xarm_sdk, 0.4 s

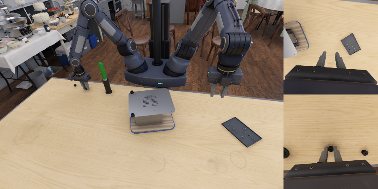R 314 -464 19, 0 0 -100, 0 -100 0, 18. L 468 356 213, 0 0 -100, 0 100 0, 30. Camera 1000 199 657, -71 -25 -66, -26 96 -8
right.set_servo_cartesian([314.1, -464.1, 19.1, 179.9, 0.1, 0.2])
right.set_gripper_position(142)
left.set_servo_cartesian([467.6, 355.8, 212.8, -179.7, 0.0, -179.9])
left.set_gripper_position(232)

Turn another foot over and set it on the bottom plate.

right.set_servo_cartesian([314.2, -463.9, 28.5, 179.9, 0.1, 0.2])
right.set_gripper_position(94)
left.set_servo_cartesian([466.1, 346.1, 215.2, -177.1, -0.2, -177.3])
